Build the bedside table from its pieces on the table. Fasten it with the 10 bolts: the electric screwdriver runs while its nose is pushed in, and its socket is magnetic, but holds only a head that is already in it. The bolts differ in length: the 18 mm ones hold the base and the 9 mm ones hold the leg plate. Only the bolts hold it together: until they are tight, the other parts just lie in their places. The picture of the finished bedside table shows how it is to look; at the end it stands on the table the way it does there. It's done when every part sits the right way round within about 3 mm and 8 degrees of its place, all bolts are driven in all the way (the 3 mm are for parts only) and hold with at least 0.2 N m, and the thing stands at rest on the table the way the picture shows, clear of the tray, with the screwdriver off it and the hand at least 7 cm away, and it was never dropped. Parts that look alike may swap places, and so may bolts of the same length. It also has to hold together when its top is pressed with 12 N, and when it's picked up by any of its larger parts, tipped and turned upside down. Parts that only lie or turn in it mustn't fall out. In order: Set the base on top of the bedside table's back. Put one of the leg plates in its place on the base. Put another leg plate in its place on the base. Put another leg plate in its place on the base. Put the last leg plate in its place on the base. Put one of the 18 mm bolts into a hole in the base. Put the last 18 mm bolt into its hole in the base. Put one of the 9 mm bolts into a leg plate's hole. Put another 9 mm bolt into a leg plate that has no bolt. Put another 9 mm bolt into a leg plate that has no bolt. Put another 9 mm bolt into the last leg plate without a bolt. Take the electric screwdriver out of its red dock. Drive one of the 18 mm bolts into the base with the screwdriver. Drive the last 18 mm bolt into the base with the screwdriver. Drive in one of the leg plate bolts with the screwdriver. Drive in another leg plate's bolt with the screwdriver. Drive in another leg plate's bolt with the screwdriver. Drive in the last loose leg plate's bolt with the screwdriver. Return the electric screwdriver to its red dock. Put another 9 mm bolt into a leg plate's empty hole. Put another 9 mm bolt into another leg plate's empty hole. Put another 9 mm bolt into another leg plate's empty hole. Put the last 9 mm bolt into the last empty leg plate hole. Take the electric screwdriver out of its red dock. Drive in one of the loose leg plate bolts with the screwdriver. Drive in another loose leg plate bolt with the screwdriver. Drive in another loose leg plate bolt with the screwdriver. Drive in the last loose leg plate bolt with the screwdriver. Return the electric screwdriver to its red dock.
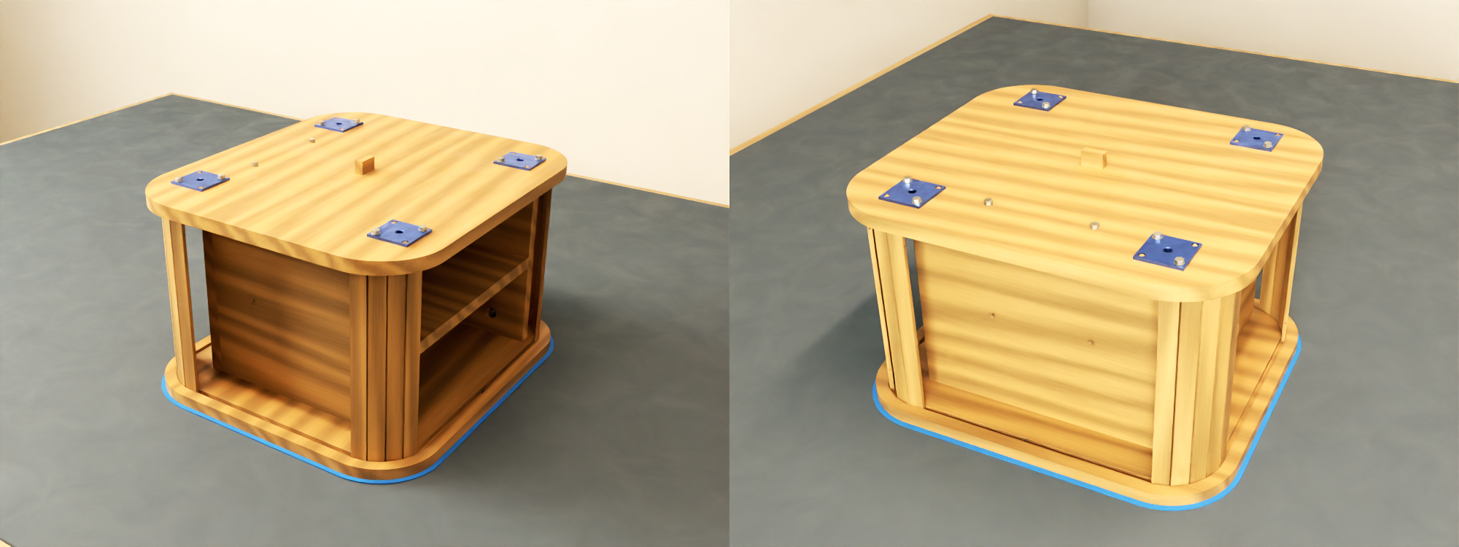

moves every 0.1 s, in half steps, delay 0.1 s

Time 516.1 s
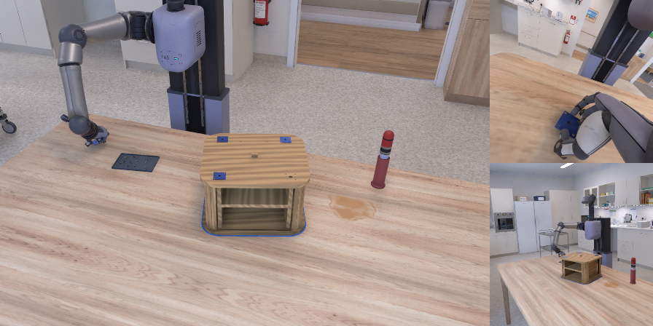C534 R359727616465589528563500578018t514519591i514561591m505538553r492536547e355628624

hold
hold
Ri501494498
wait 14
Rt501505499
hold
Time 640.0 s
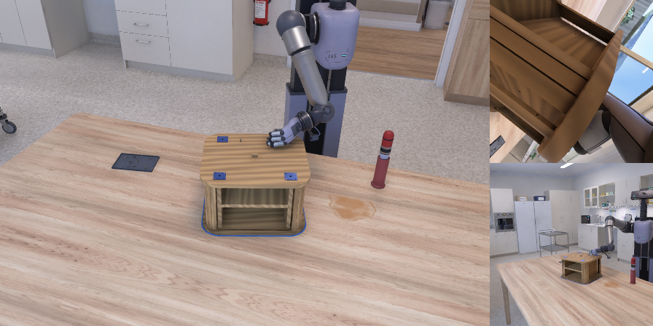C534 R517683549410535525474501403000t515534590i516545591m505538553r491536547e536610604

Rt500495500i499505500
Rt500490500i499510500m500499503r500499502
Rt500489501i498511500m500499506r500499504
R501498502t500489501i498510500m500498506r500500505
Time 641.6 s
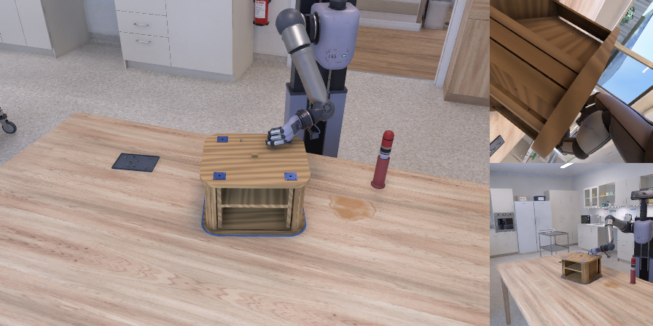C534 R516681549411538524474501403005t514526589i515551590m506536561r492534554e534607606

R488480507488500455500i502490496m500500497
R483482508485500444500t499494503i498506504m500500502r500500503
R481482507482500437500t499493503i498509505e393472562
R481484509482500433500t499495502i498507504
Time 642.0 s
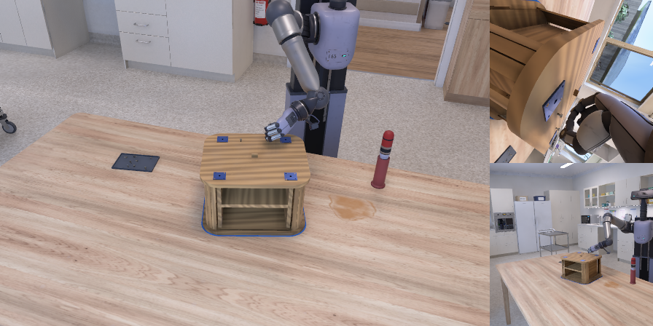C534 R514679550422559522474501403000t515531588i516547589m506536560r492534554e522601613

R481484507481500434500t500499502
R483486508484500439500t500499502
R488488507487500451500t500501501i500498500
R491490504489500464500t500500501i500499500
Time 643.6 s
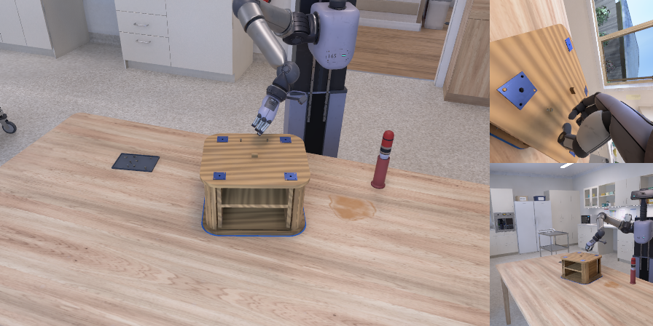C534 R511677551459591511475501403003t515528591i515550591m506536562r492534556e501602627

hold
hold
hold
hold
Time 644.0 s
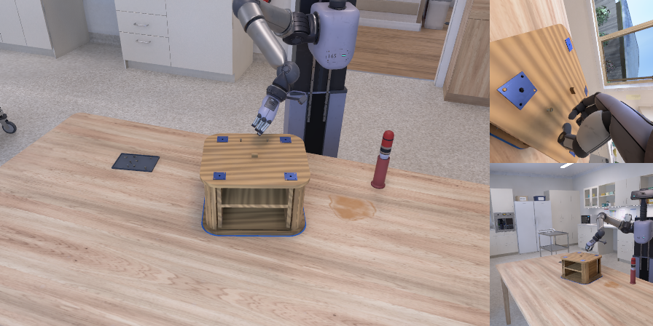C534 R511677551459591511475501403003t515528591i515550591m506536562r492534556e501602627

hold
hold
hold
hold
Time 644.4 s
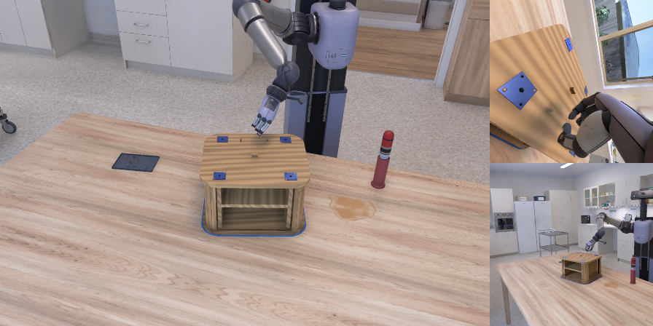C534 R511677551459590511475501403003t515528591i515550591m506536562r492534556e501602627

hold
hold
hold
hold
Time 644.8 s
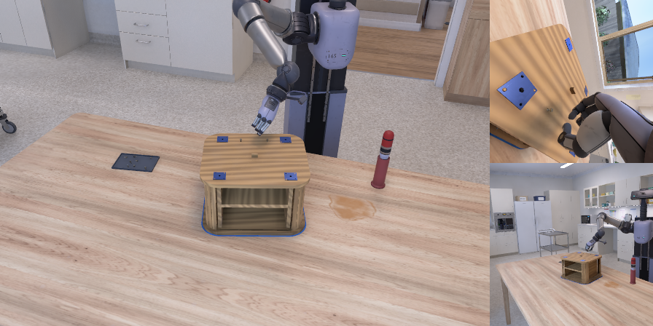C534 R511677551459591511475501403003t515528591i515550591m506536562r492534556e501602627

hold
hold
hold
hold
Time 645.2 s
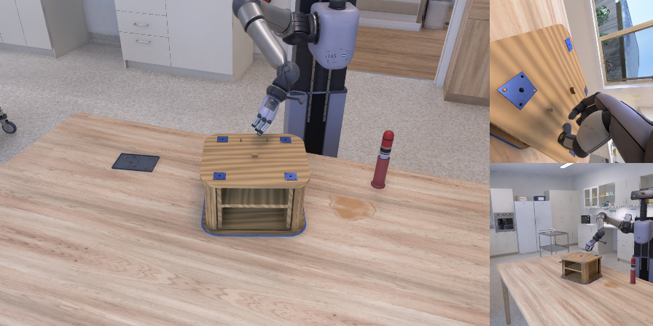C534 R511677551459591511475501403003t515528591i515550591m506536562r492534556e501602627

hold
hold
hold
hold
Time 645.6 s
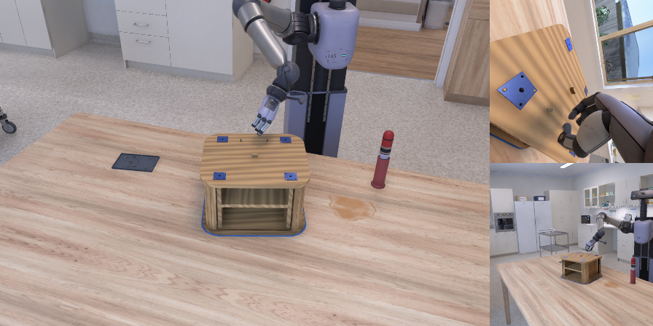C534 R511677551459591511475501403003t515528591i515550591m506536562r492534556e501602627

hold
hold
hold
hold
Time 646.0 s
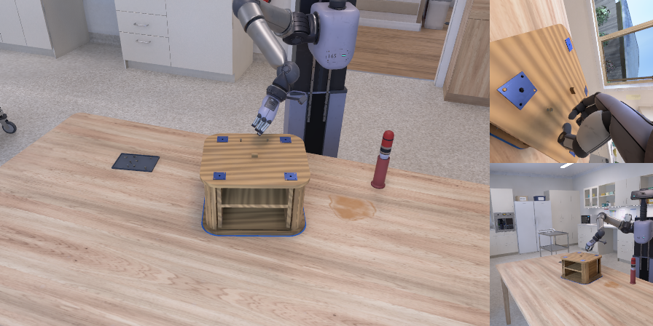C534 R511677551459591511475501403003t515528591i515550591m506536562r492534556e501602627

hold
hold
B501497497
B505490490
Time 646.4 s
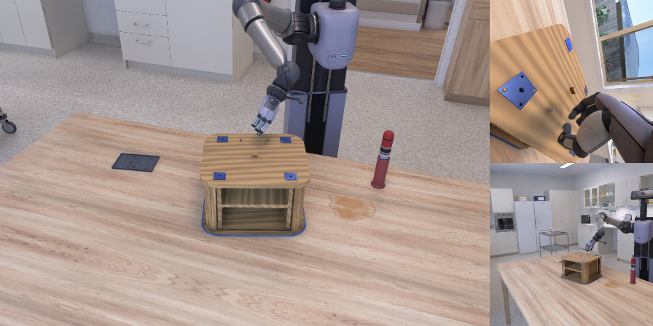C534 R511677551459590511474501403003t515528591i515550591m506536562r492534556e501602627

B510479479
B515467467
B520457457
B523450450
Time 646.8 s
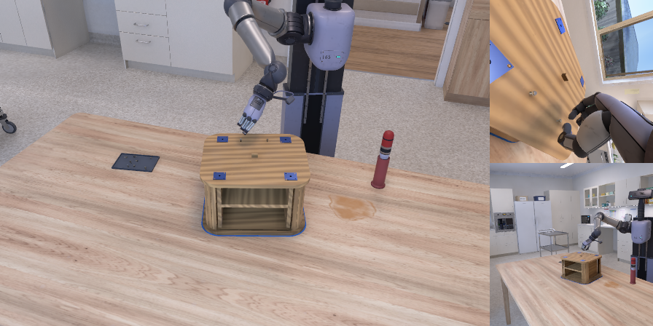C534 R486677551460590515466500406003t515528591i515550591m506536562r492534556e483602628

R498500499 B525445445
B525441442
B526440441
B525443443
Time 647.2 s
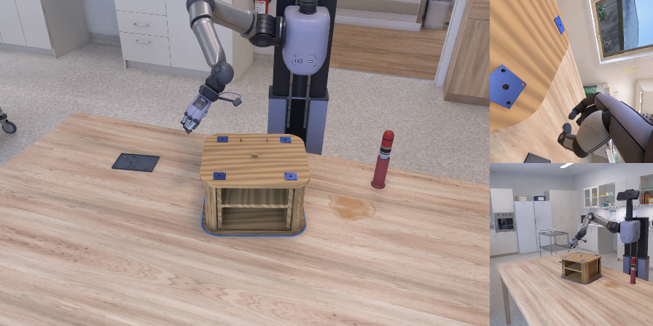C534 R446677556463590521452501412003t515528591i515550591m506536562r492534556e450602633

B523447447
B520453453
B517462461
B513473472
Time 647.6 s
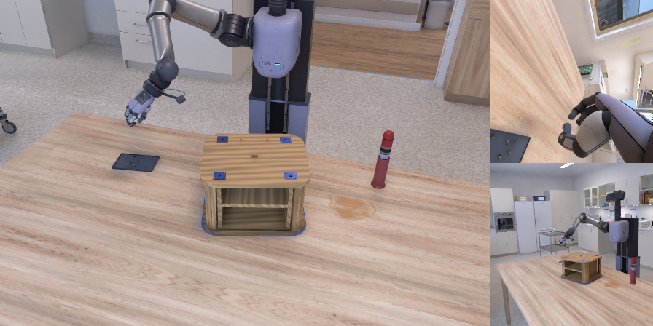C534 R406678567467591526440501420003t515528591i515550591m506536562r492534556e424602643

B508484483
hold
hold
hold
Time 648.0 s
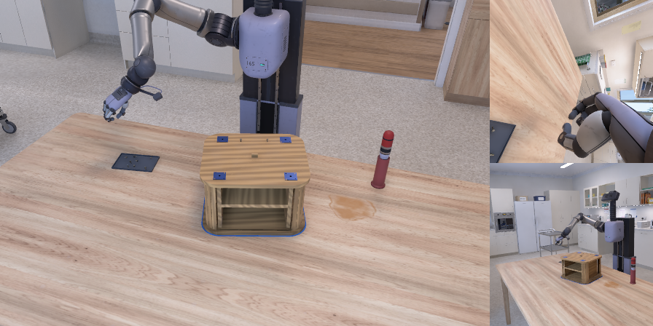C534 R395677571468591528436501423003t515528591i515550591m506536562r492534556e419602645

hold
hold
hold
hold
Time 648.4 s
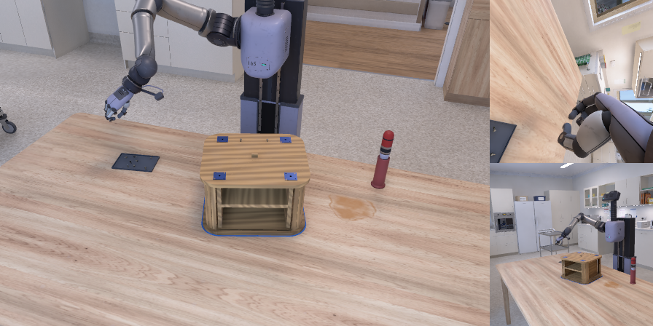C534 R395677571468591528436501423003t515528591i515550591m506536562r492534556e419602645

hold
hold
hold
hold
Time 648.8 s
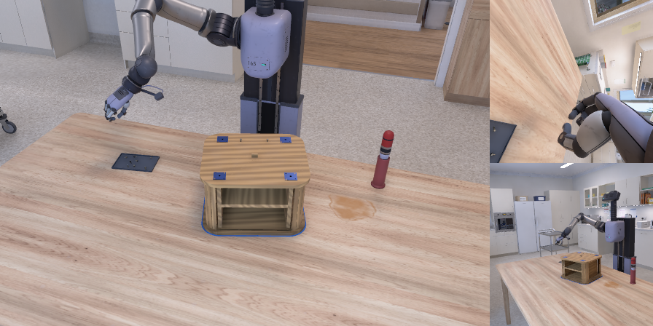C534 R396677571468590528436501423003t515528591i515550591m506536562r492534556e419602645

hold
hold
hold
hold
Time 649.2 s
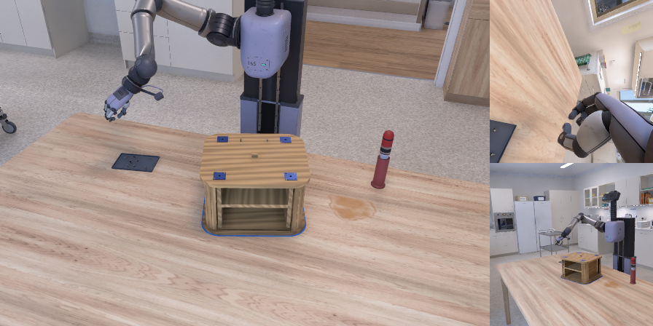C534 R396677571468590528436501423003t515528591i515550591m506536562r492534556e419602645

hold
hold
hold
hold
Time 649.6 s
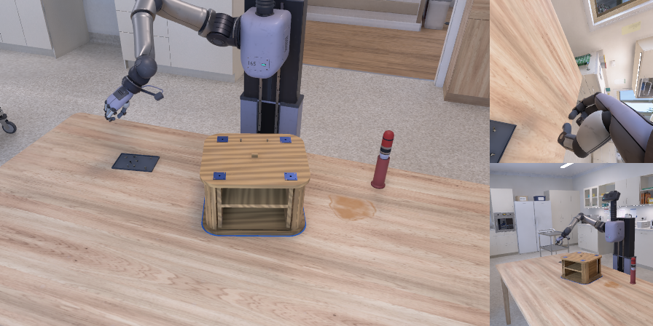C534 R396677571468591528436501423003t515528591i515550591m506536562r492534556e419602645

R501502502
R503510505499502498500
R501526511496506493500
R500550521493510488500
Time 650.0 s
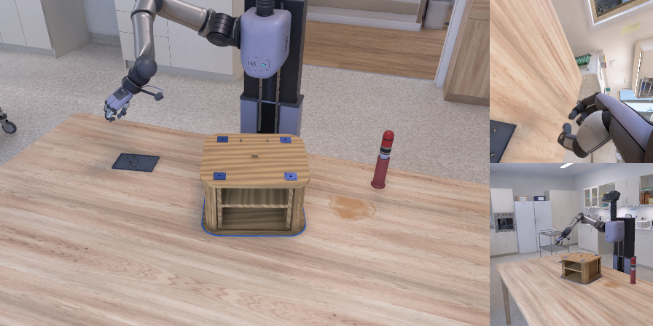C534 R396678572468591527436501423003t515528591i515550591m506536562r492534556e418602645

R500576531490514483500
R501598540488518478500
R500610546485520473500
R499616548483520470500
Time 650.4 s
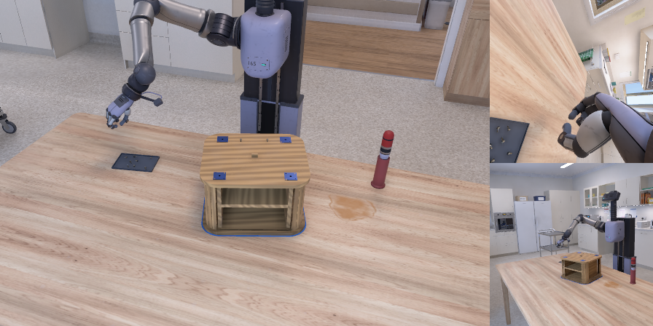C534 R396693577482595524429504429003t515528591i515550591m506536562r492534556e415609647

R499616548483522470500
R499616548483522470500e477566529
R499612548485522473500
R497604547487520473500
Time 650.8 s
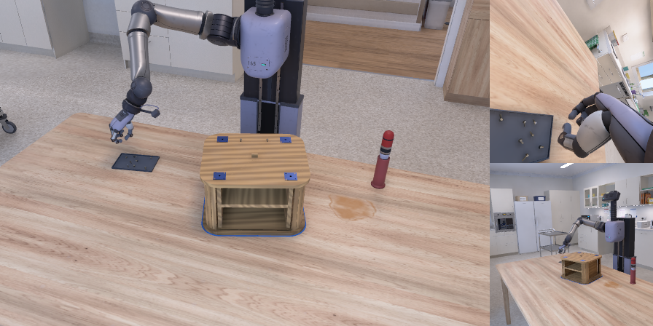C534 R396709583498598517423509436003t515528591i515550591m506536562r492534556e411618651

R499592541488518478500
R500570531490514483500
R503548519493508490500
R501526511
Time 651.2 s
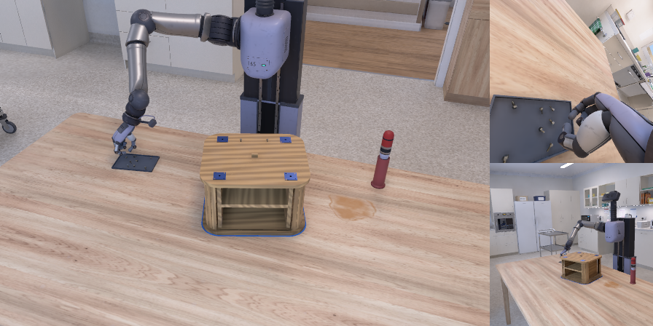C534 R396724589511599510419515443003t515528591i515550591m506536562r492534556e410625653

R503512505499502498500
hold
hold
hold
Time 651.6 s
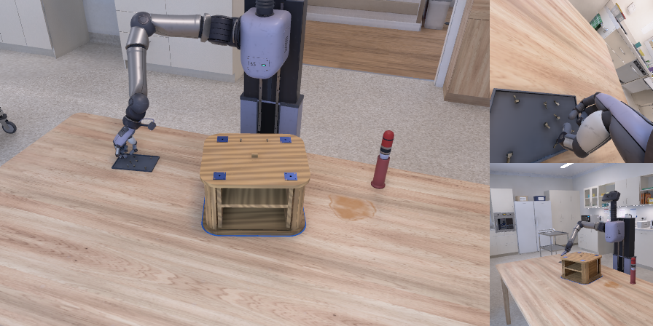C534 R396726590513599510419516444003t515528591i515550591m506536562r492534556e410626653

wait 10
R502500499
R507506491498502499500
R510514486
R513518485
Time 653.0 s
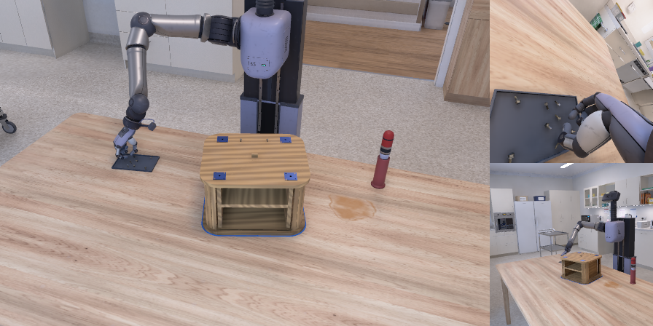C534 R397727589513599509419516444003t515528591i515550591m506536562r492534556e410626652

R512520487500502500500
R509518490
R506516493500502500500
R503512497
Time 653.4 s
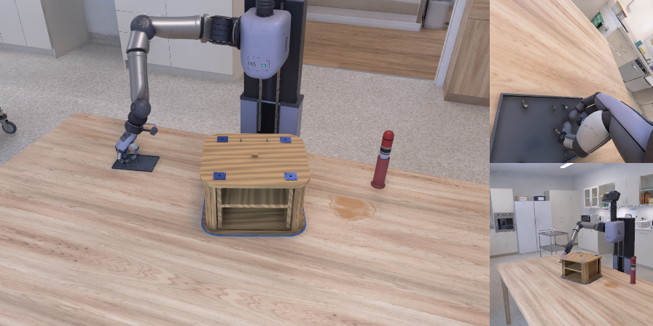C534 R398730587513599509418516445003t515528591i515550591m506536562r492534556e411627648

R502510499
hold
Ri500501501
hold
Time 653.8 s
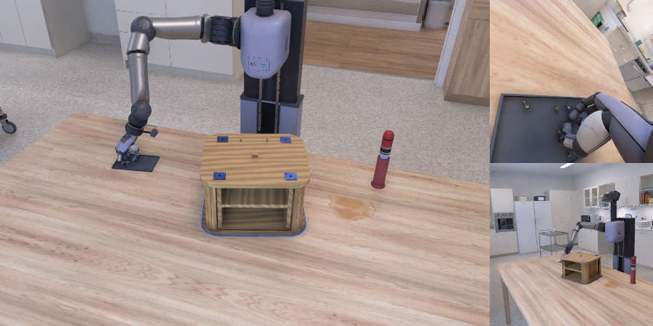C534 R398731587513599509418516445002t515528591i515550591m506536562r492534556e411628647

Ri500502502
Ri499502502
Ri499503502
R502504501
R502502501
R502500501i499503503
Rt500501499i500500501
Rt500504498i500498499m500500499r500500498
Rt501506498i501496498m500500497
Rt500504499r500500497
Rt500503499m500500497
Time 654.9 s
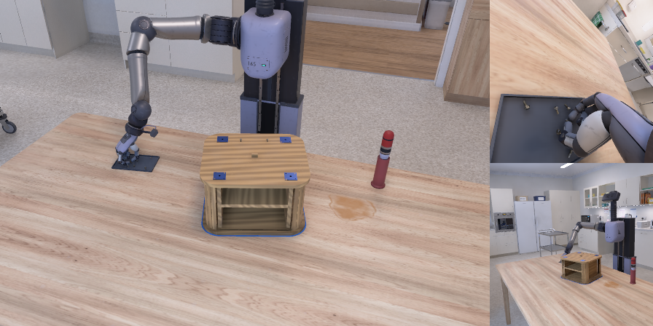C534 R398731587513599509418516445000t515532589i516547590m506536560r492534554e411628647

Ri500498500m500500497r500500498
Rt500502499r500500498
Ri500498500m500500497r500500498
Rt500503499r500500498
